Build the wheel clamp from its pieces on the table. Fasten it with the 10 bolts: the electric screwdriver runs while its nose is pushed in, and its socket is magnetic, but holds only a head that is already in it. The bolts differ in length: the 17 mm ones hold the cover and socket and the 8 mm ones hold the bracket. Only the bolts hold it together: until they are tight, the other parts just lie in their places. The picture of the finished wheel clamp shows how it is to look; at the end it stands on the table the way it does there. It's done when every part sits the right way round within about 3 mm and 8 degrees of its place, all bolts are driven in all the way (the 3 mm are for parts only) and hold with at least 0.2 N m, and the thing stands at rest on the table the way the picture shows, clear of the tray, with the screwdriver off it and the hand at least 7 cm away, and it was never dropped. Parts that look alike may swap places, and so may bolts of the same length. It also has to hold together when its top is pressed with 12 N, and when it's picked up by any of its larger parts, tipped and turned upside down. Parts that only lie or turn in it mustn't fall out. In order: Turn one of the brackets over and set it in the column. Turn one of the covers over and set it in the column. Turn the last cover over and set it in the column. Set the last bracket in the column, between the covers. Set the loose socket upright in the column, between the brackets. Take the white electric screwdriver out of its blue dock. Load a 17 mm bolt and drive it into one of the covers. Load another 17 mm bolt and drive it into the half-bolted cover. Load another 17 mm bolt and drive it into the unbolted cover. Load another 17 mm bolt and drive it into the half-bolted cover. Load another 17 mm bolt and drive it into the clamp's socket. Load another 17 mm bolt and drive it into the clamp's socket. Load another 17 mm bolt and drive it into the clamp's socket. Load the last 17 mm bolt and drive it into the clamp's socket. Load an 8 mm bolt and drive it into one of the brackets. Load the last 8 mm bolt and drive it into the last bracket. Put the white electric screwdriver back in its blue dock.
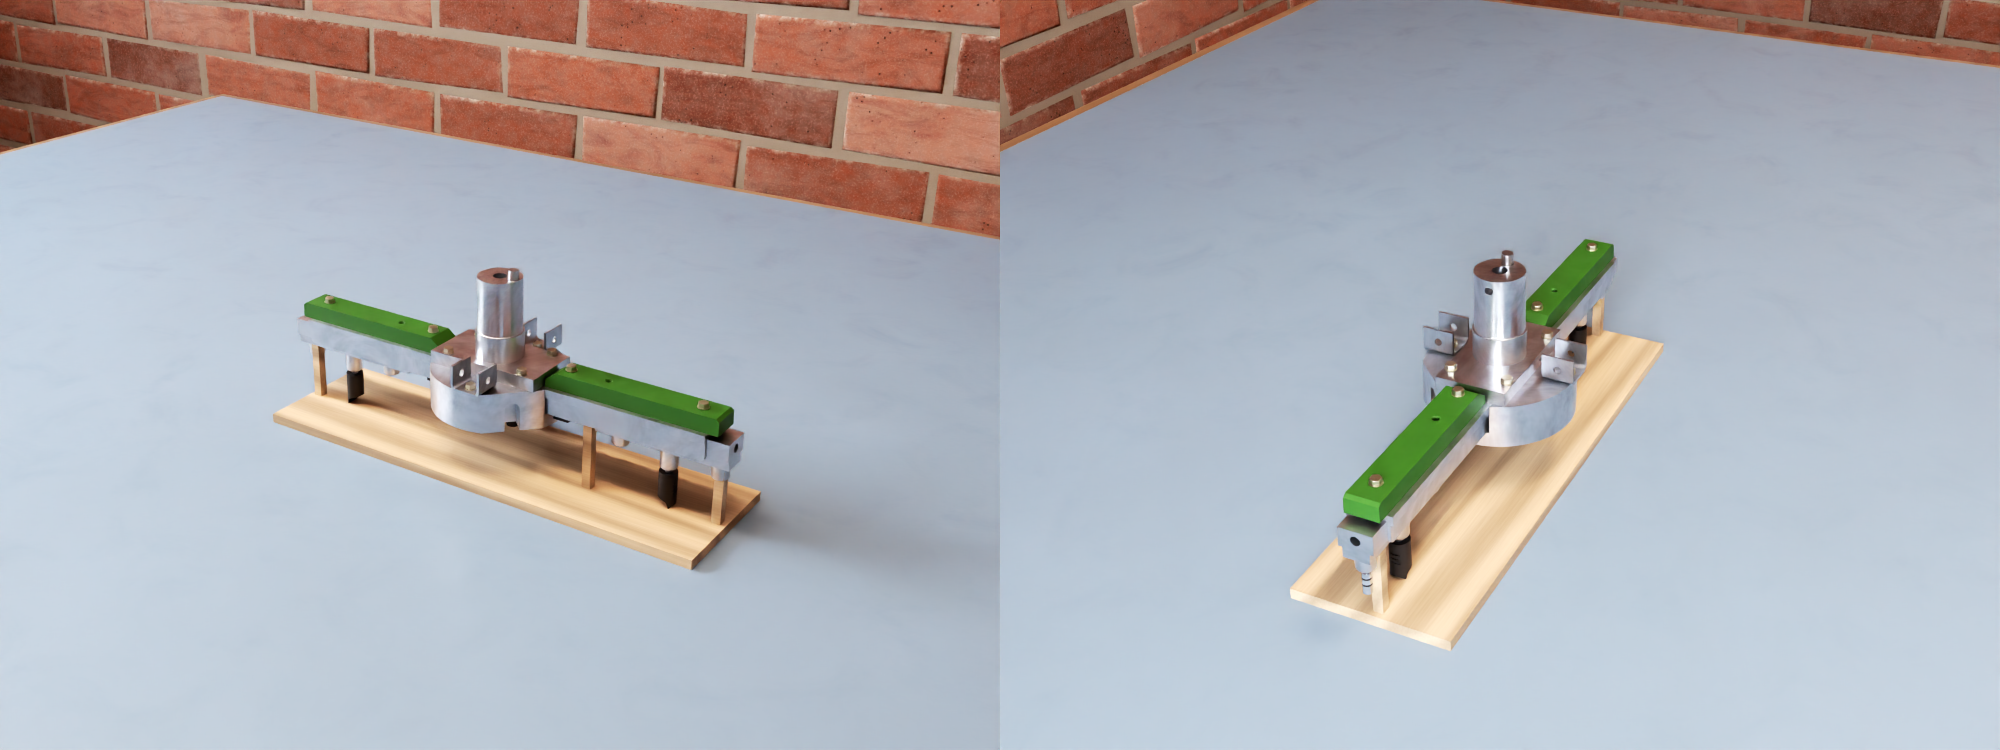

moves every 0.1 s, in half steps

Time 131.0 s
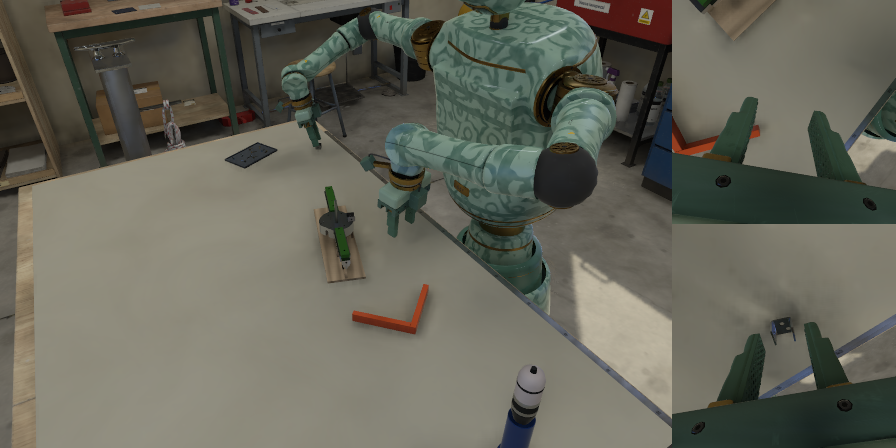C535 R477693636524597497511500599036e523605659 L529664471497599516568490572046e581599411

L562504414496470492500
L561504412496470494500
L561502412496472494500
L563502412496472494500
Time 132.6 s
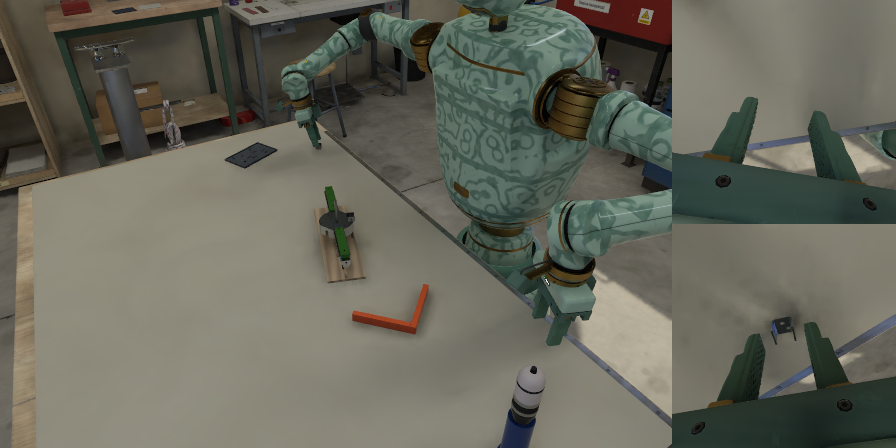C535 R477693636524597497511500599036e523605660 L581665396500600507486493599046e651606414

L563502412494472496500e520508513
Re498498498 L563504412494470496500
L563502412496470498500e510504506
Re498496498 L565502412496470498500
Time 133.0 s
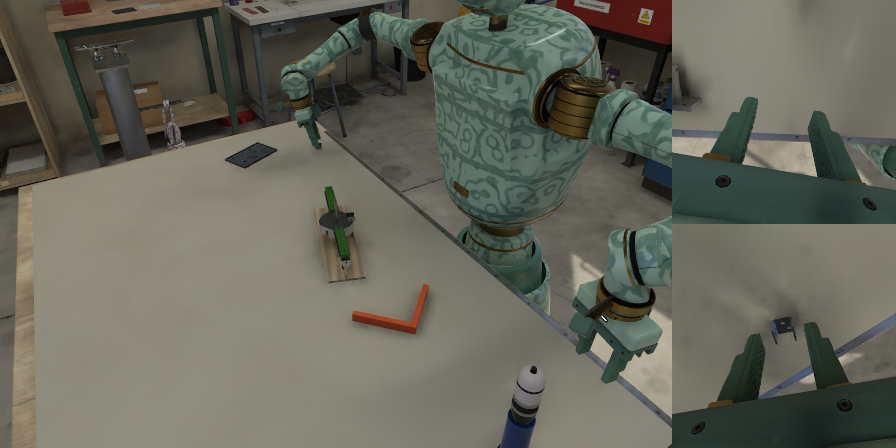C535 R477693636524597497511500599036e523605660 L594665378500600504465496594046e655606416

L565504412496470498500e498506498
L563500412494472498500
L562502414494472496500
L558500416494472498500
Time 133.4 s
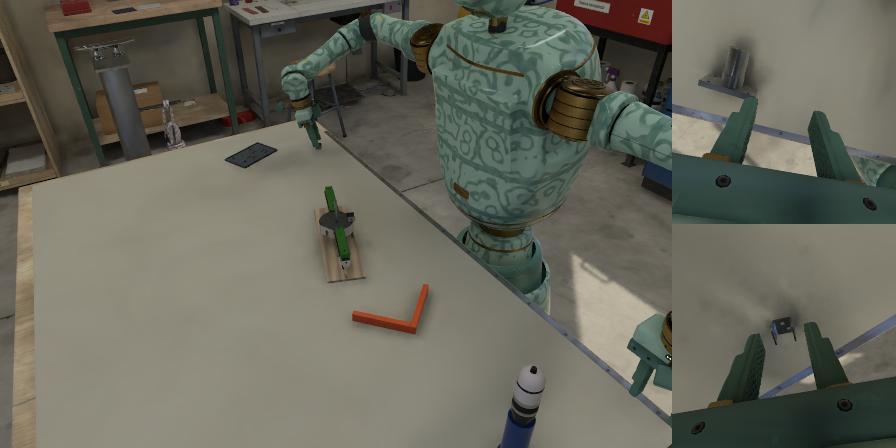C535 R477693636524597497511500599036e523606660 L607666359500600502446498584046e653607414

L548502433496478498500
L533500455496486498500
L519500475496492498500
R500500500
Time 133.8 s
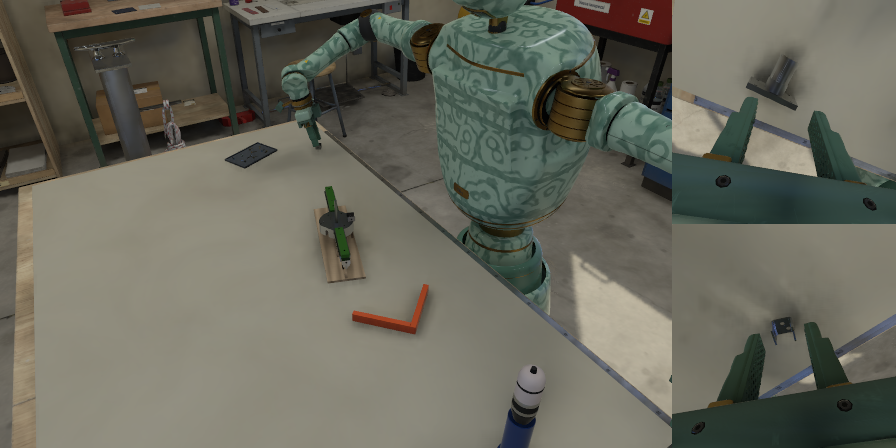C535 R477693636524597497511500599036e523606660 L614666348501600500436500577046e648606412

hold
hold
hold
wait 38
R502506500
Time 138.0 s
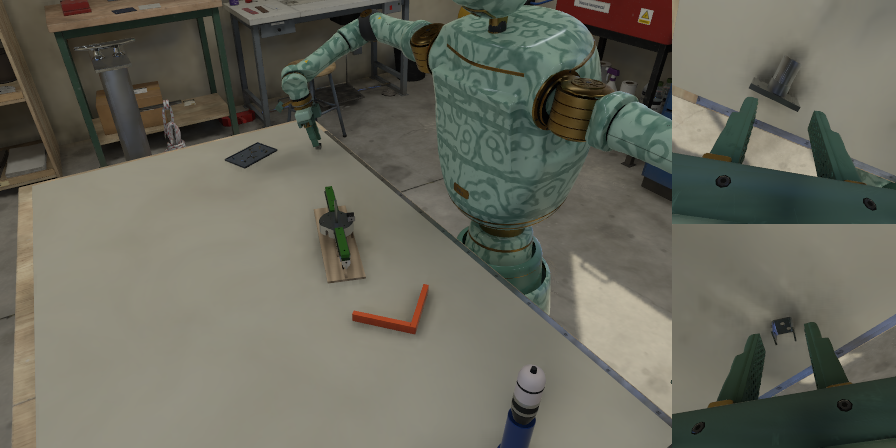C535 R477693636524597497511500599036e523606660 L615666348501600500436501577046e648606412

R504514500
R504518500
R504516498
R504510498
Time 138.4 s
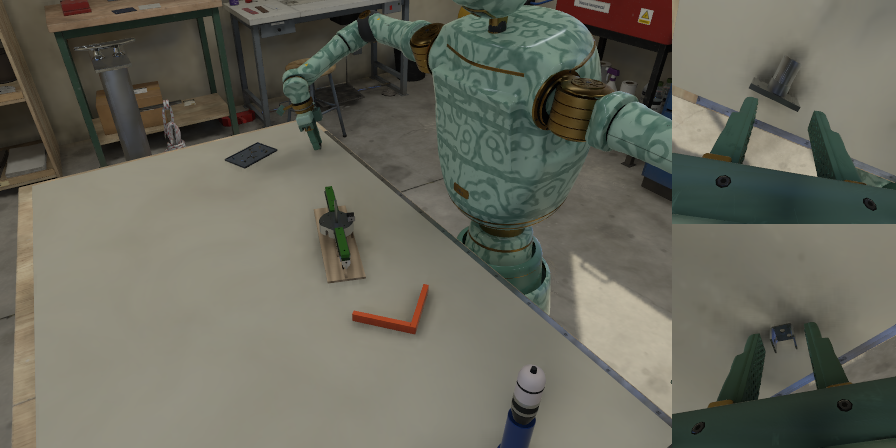C535 R478696636524597497511500599036e522607659 L615666348501600500436501577046e648606412

R502504500
hold
R500500502500502500463
hold
